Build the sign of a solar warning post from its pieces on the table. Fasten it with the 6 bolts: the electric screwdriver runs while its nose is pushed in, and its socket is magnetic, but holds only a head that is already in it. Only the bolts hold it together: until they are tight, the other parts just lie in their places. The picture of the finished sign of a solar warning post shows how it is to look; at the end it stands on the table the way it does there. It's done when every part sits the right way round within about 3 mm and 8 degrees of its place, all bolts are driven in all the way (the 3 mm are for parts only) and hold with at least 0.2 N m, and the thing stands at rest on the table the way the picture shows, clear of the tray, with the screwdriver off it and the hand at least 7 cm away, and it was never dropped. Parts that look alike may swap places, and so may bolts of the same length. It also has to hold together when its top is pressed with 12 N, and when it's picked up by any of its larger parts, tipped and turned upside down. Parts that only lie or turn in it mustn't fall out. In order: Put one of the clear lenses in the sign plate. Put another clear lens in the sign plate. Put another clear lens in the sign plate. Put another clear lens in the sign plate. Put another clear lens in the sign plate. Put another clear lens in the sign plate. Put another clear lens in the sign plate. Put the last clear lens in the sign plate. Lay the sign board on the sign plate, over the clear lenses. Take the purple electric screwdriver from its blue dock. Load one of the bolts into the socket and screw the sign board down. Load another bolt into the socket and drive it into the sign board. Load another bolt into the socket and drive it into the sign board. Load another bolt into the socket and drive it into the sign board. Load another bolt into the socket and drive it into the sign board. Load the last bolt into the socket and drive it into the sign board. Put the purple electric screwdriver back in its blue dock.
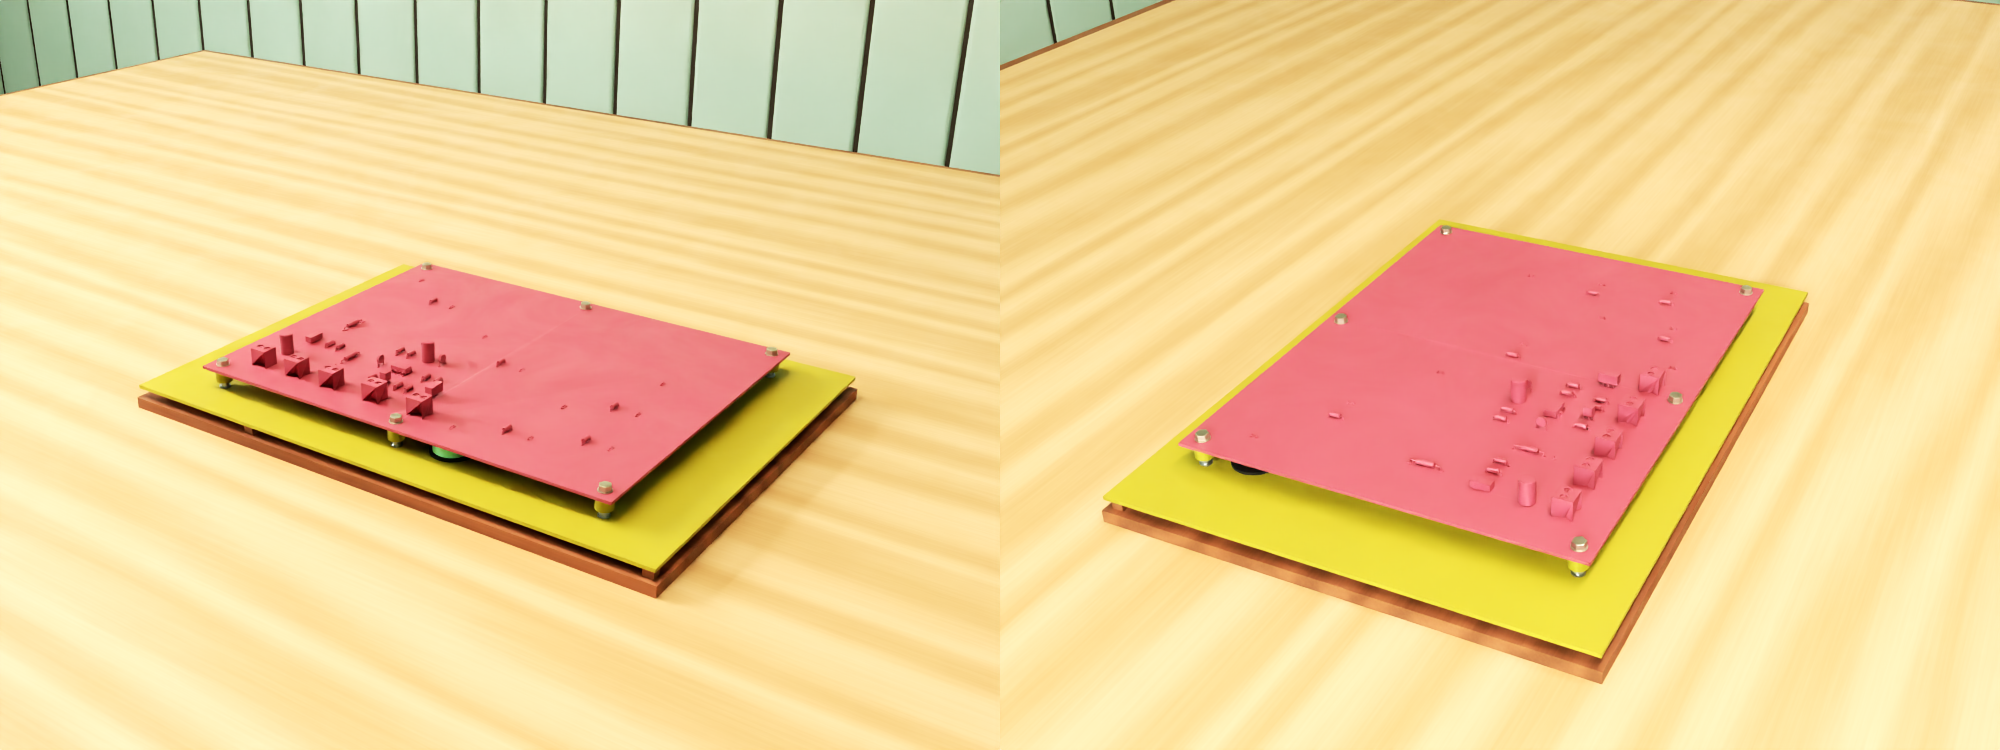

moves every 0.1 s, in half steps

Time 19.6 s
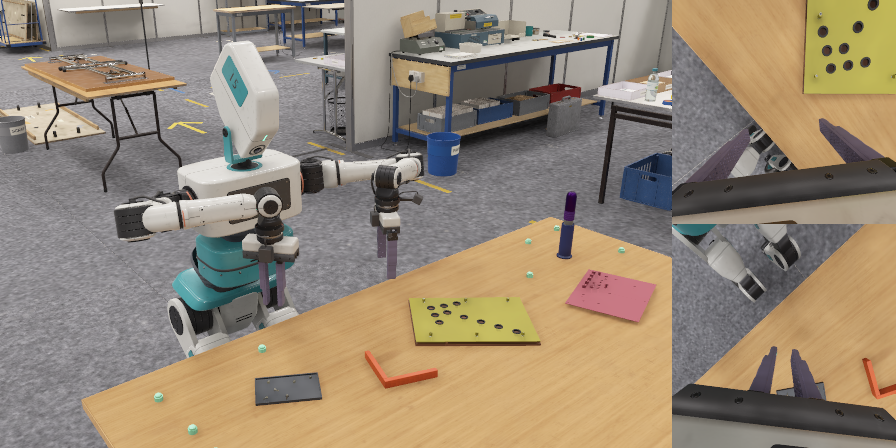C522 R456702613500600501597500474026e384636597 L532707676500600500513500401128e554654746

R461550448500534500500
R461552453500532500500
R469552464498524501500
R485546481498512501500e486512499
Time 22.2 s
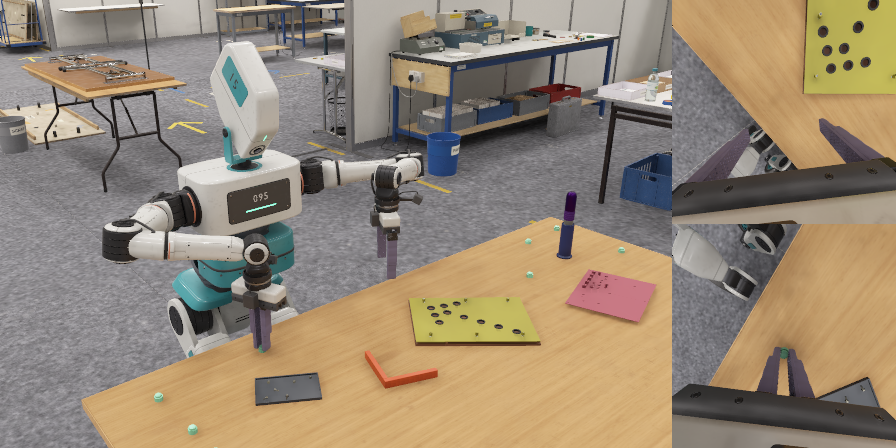C522 R449726604500600500588500453014e376648594 L531707676500600500513500401128e554654746

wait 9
R500496500 L499500498499500503500
R503480501 L494498492497498506500
R506462503503502496500 L488494486492494511500
R514454509509504488500 L481490478487492518500
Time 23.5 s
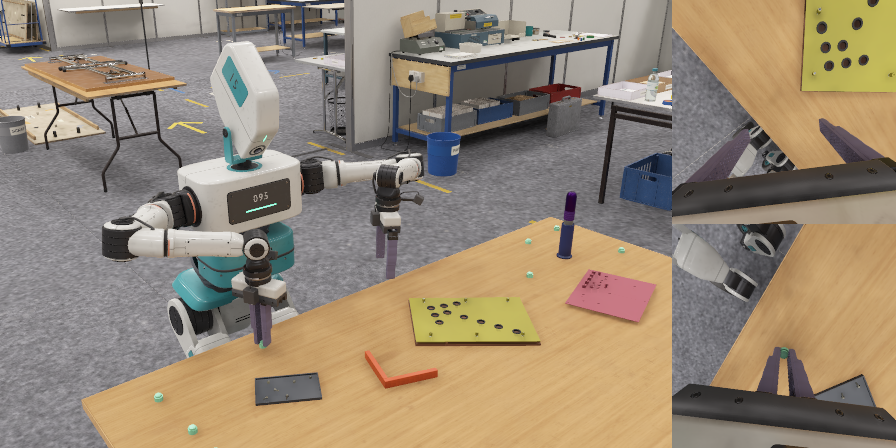C522 R450722605501600501588499453014e375646595 L530706674495600497515498401128e554655747

R521456514516506480500 L475488475484490525500
R525466516521508475500 L473486471482490526500
R527474517523510474500 L472484469483490527500
R527478517523510474500 L472484469483490527500
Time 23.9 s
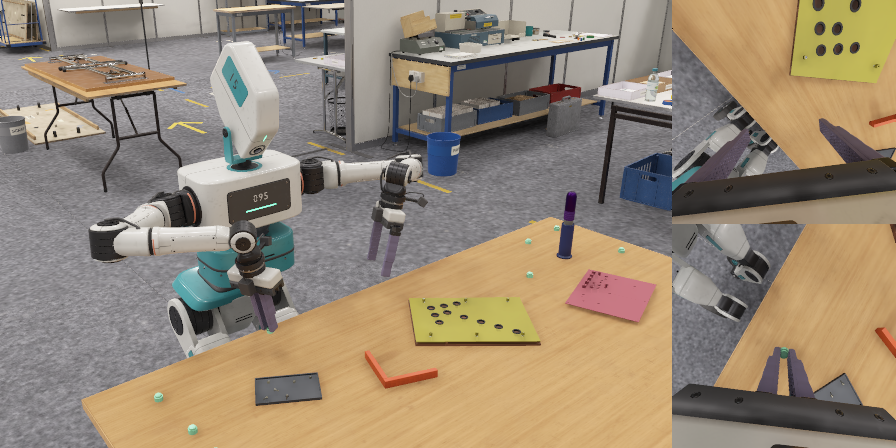C522 R455714608519597515584492447014e368648595 L524703668477596483524489403128e554657751

R528476519523508476500e466512505 L472484469481490528496
R527474520525508475500 L472484469482490530500
R528472519525508475500 L472484469485490531478
R527474517523508476500 L472482469485490531500
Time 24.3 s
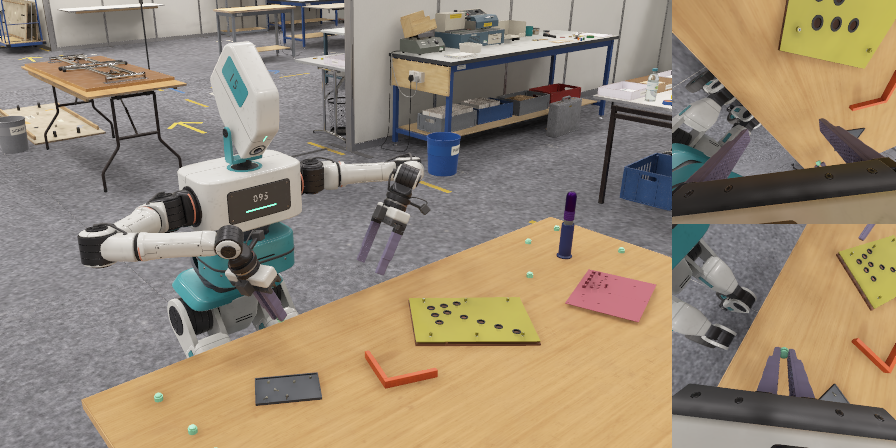C522 R462708612538587530579487440014e361652596 L518699661458585469534483408128e554660754

R526474515523508476500 L473482471484492529460
R527472517525508475500 L475482470484492529460e498508513
R527470517526508477500 L475482470487492530460
R527472517526506477500 L476480472487492532500
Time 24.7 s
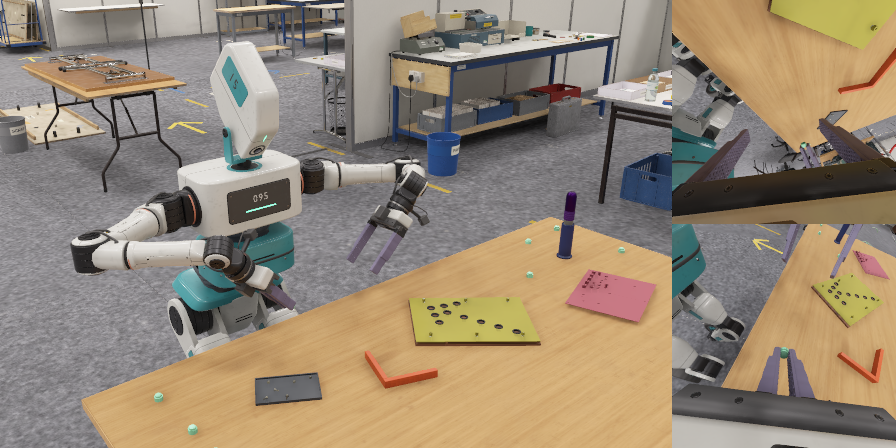C522 R468702616555572542572485432014e356656597 L512695654443570457544482412120e553663757

R526472518526506477500 L474478473486492533460
R525472516526506477500 L474478473486494533460
R523472517526504477500 L474480473487494532460
R524470515527504479500 L474480473487494532470
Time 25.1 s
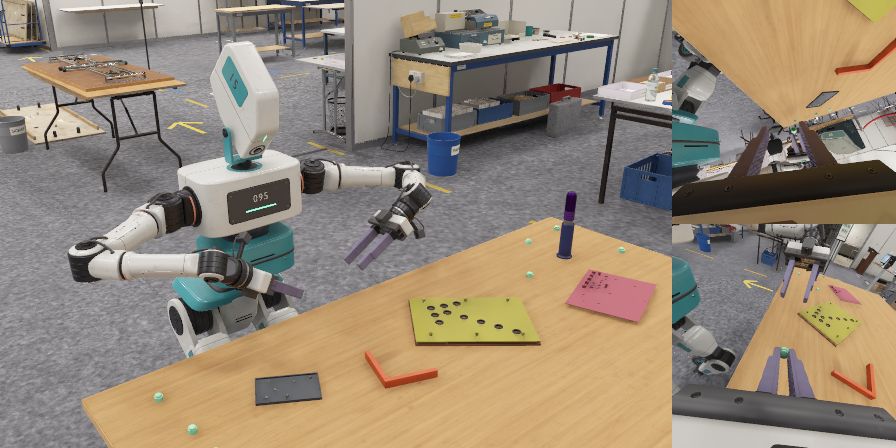C522 R473695620568552552567487426014e354662598 L506690648430549448553486416048e553667758

R524468515527504479500 L475480475487496532500
R524470515527504479500 L477480474487496532500
R524470515529504478500e501526502 L479478473487496532500
R521468514529502478500 L477478474488498533500
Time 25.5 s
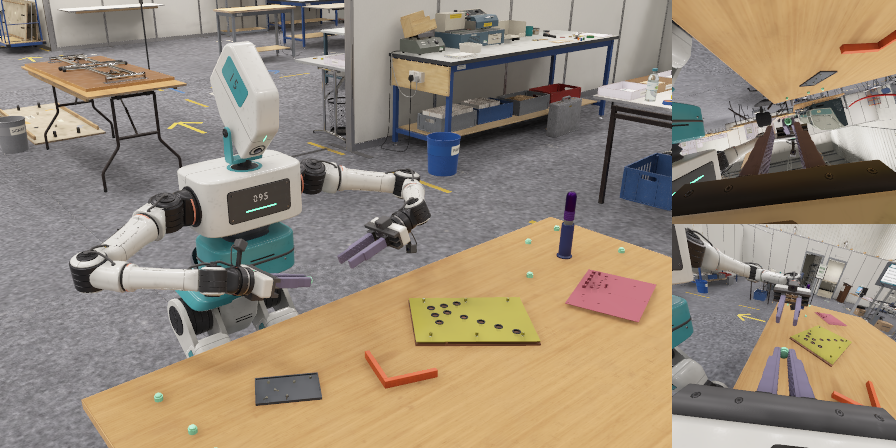C522 R479688623576528559563493422014e354668598 L501686642423526442558492419037e552673757

R521468514527502479500 L476478472488498533500
R521470514525502480500 L472482469489498531500
R521476514523502483500 L469484467491498525500
R525486516517502489500 L464490467494498514500e496520471
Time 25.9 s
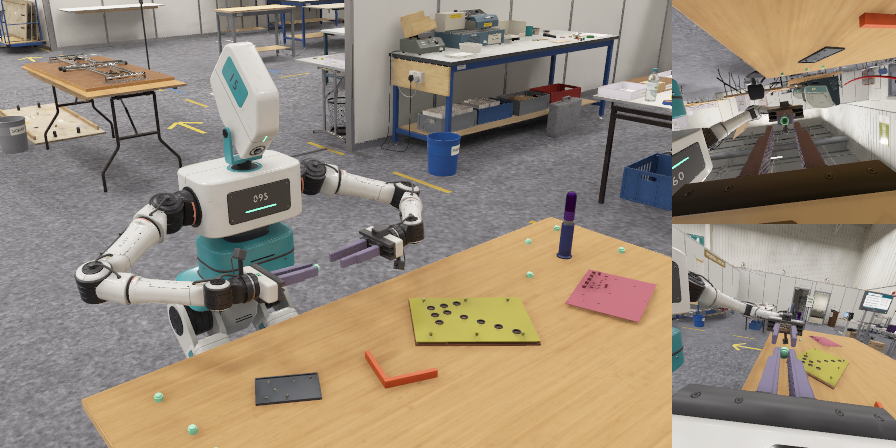C522 R483682626579504561561499421014e356676599 L495681635420503440560499420037e551682751

R525494516508500494500 L463494470
R515498510503500496500 L469496476498500501500
L477500483
L489500492
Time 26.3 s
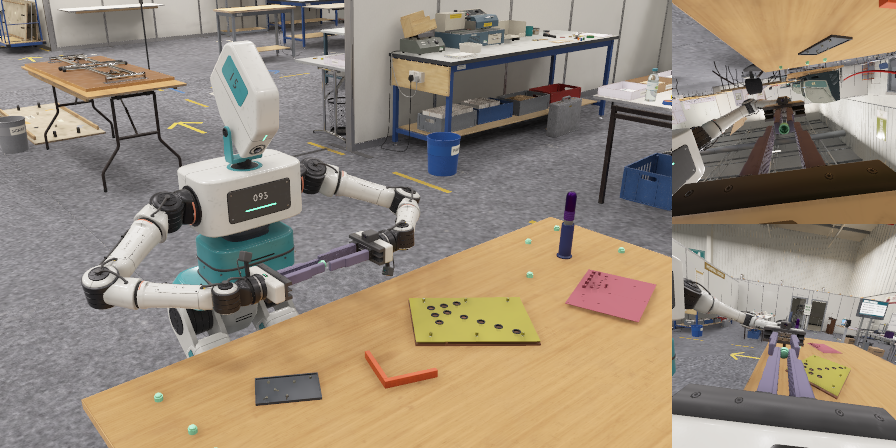C522 R487681629579499561561500421014e359678599 L488681630420500440560500420037e550684745

hold
L500500500
L500500500500500500463
hold
hold
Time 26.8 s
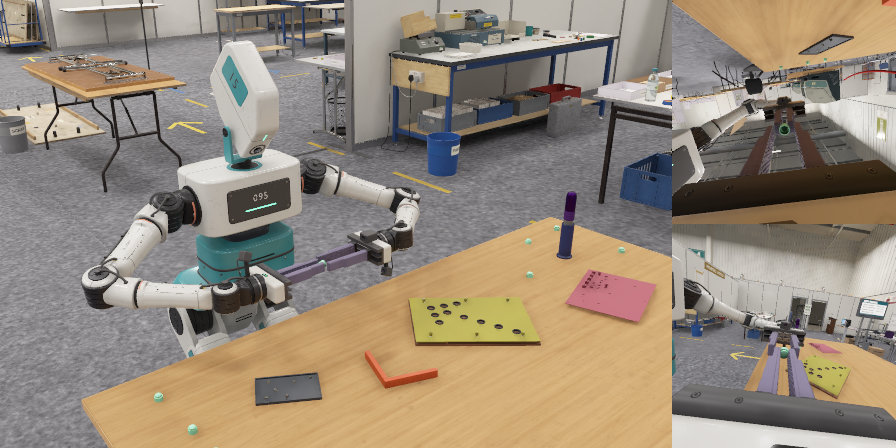C522 R487681629579499561561500421014e359678599 L487680630420500440560499420037e550684745

hold
hold
hold
R500500500
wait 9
R500500500500500500515
R500500500500500500512
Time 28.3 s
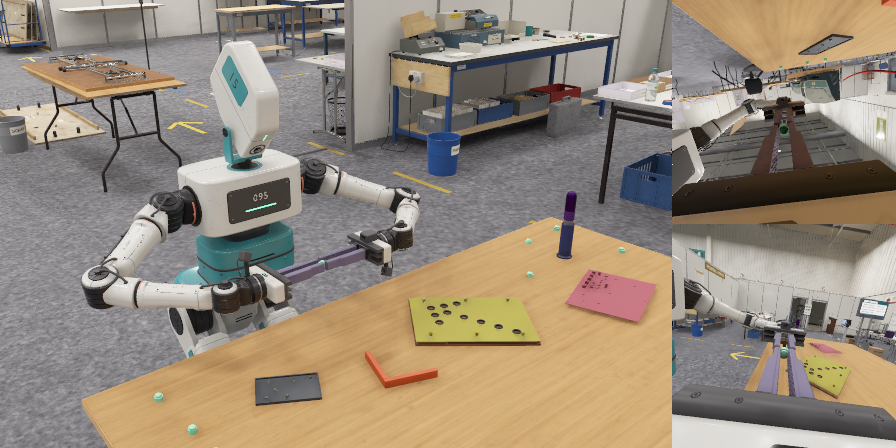C522 R487681629579499561561500421014e359678599 L487681630420500440560499420019e550684745

hold
hold
hold
hold
R499500498
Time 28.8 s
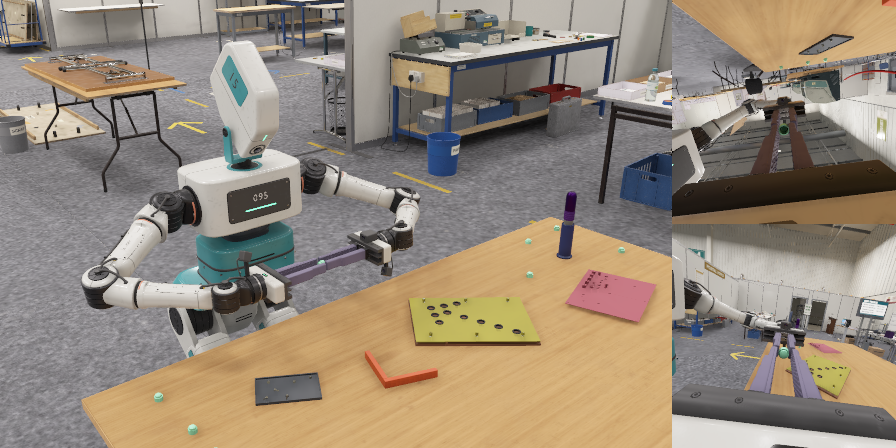C522 R487681629579499561561500421026e359678599 L487681630420500440560500420019e550684745

R492500493
R482500487
R481500485
R484500488
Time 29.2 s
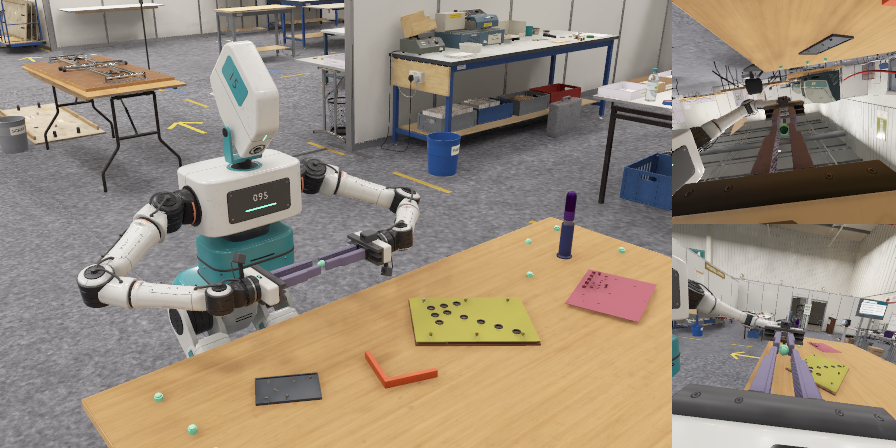C522 R483681626580500561561500420026e356678599 L487680630420500440560499420019e550684745

R492500493
hold
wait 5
B501500500
B508500500
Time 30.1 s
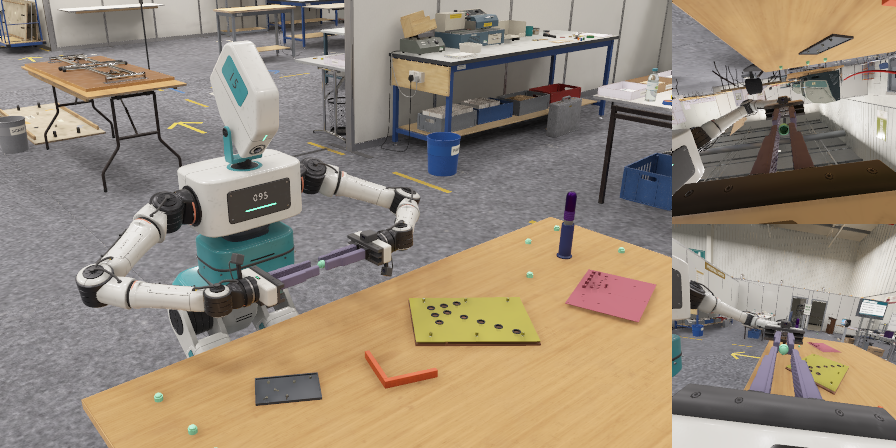C522 R483681625579499561561500421026e355678600 L487680630420500440560499420019e550684745

B520500500
B534500500
B546500500
B554500500
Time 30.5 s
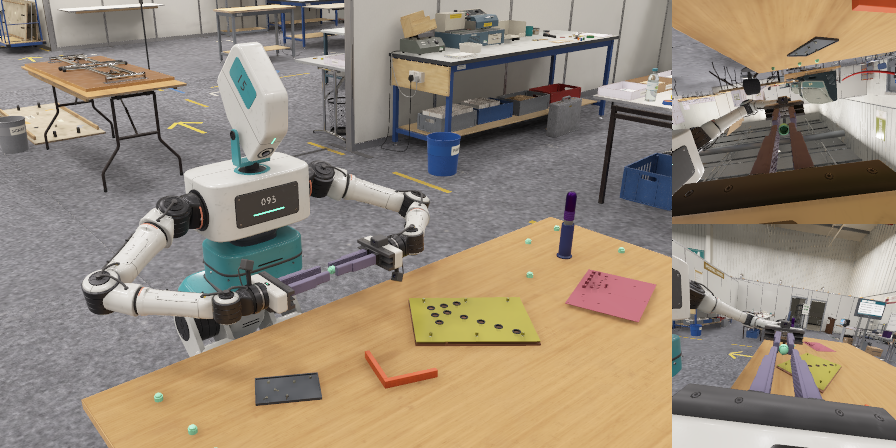C522 R491681615580500561561500420026e364678589 L496680619420500440560499420019e559684734

B558500500
B558500500
B554500500
B547500501
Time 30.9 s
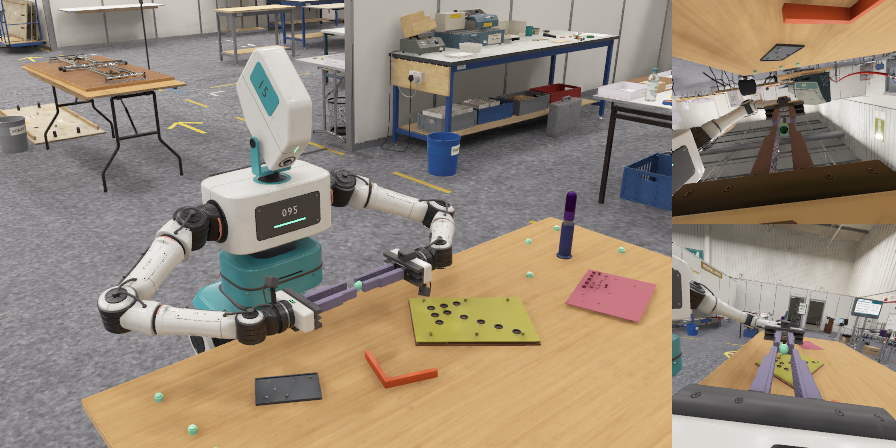C522 R507681594579500561561500421026e379678568 L512681598420500440560500420019e574684714

B536500501
B523500500
B510500499
hold
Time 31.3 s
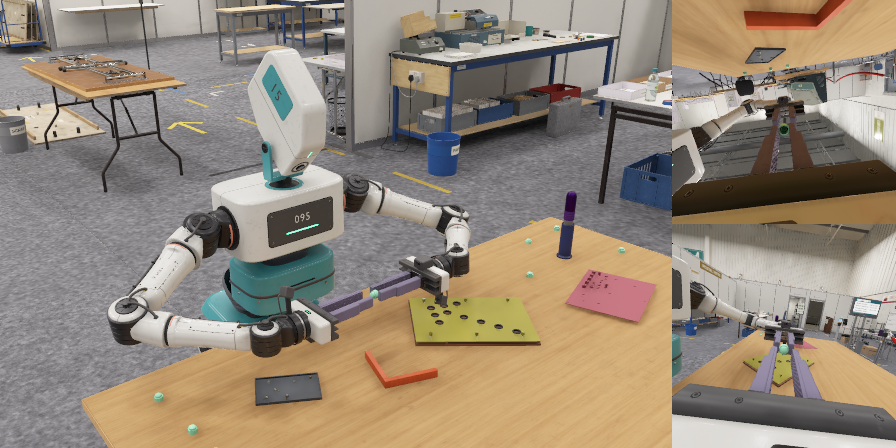C522 R514681585579500561561500421026e387678559 L519681589420500440560500420019e581684704

L498498501
hold
hold
hold
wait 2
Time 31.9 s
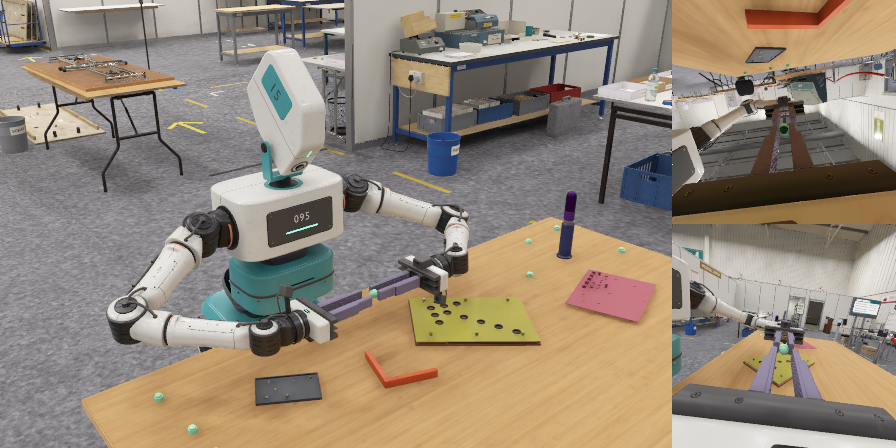C522 R513681585579499561561500421026e386678559 L518680589420500440560499420019e581684705

hold
hold
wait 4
R489500492 L512500509
R473502480498500501500 L529502521501500497500
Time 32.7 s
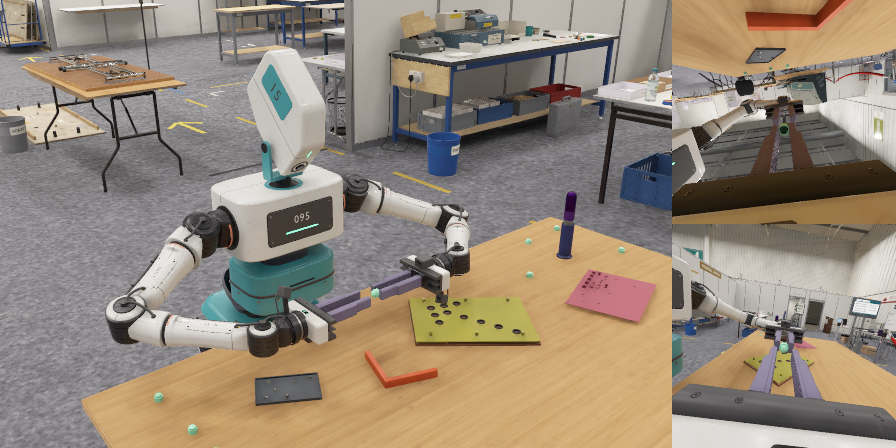C522 R512681584580500561561500420026e385677559 L520680591420500440560499420019e581684706

R457510471490500507500 L542510527505502488500
R445518466481498515500 L552522529509506479500
R437522463475498518500 L557528531510508472500
R436524462473498521500 L557530531513508468500
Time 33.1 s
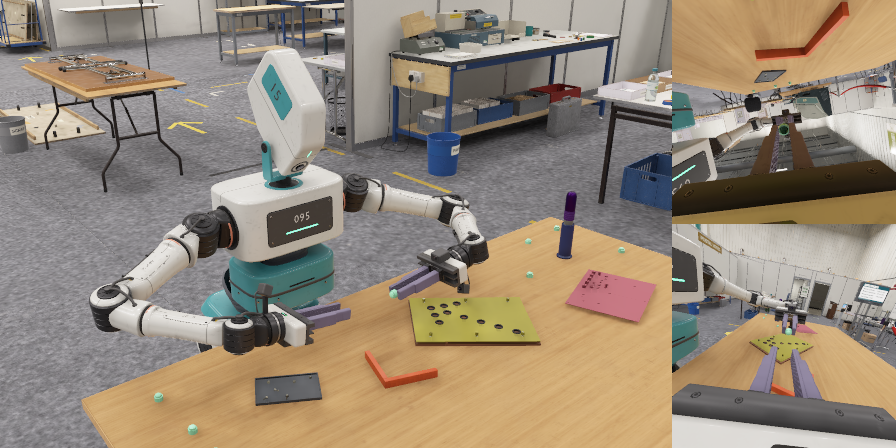C522 R499685576578518560561495421026e377671562 L532685597419518443557494418019e583678710

R434524463473498521500 L557530531513508468500
R435526460473496521500 L560532531513508468500
R438526461473496521500 L558534532513508468500
R439526462471496522500 L558534532514508467500
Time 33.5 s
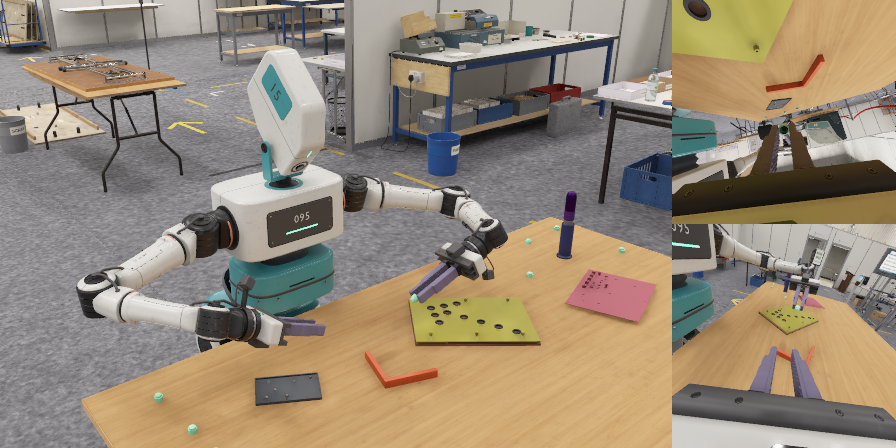C522 R485691567572542555564489424026e370666565 L545693605424542451549490414019e584672712

R437526463472494524500 L559530534514510467500e504470495
R436526462474494523500 L559528534513512468500
R435524460474494523500 L559528534513512468500
R435522460474494523500 L559528534515512469500
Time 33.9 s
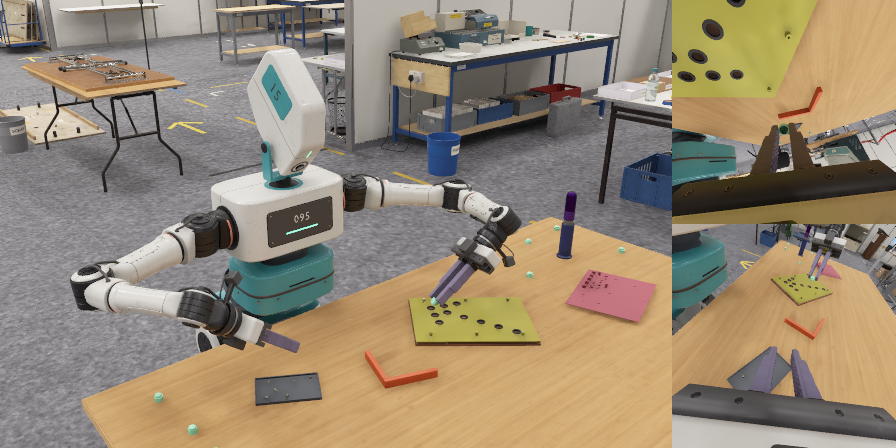C522 R470696558560565547570486430026e367662567 L559699612433564463539488409019e585666710

R435524460474494523500 L560530536515512469500
R433524456474492523500e492484506 L559530534513512470500
R432522457476492522500 L561528533513512470500
R433522459477492524500 L562528535516514471500
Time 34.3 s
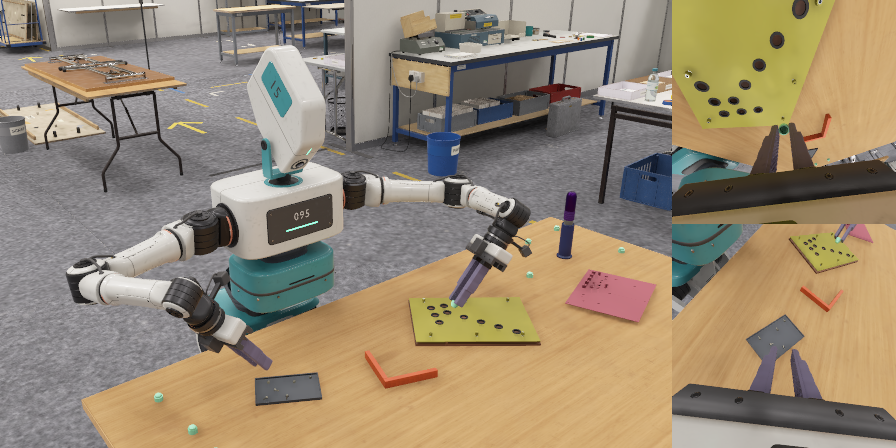C522 R455701549546582535576485437026e365659569 L572706620447581476528490404019e585662707

R431524460475492525500 L562528535516514471500
R431520460475492525500 L562526535516514471500
R429518461476492527500 L559530534514514472500
R431518460477490526500 L557538531515512474500
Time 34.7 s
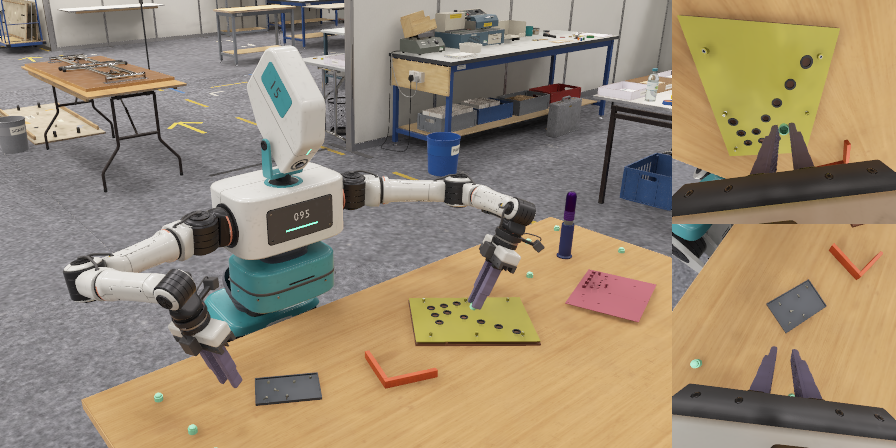C522 R439706540527594521582489444026e363659570 L586712628463593491516497401019e585660704

R430518458477490526500 L542540523510508481500
R429518456477492526500 L520538512504504491500
R433518459477492526500 L507528505
R436524462479490525500 L502512499
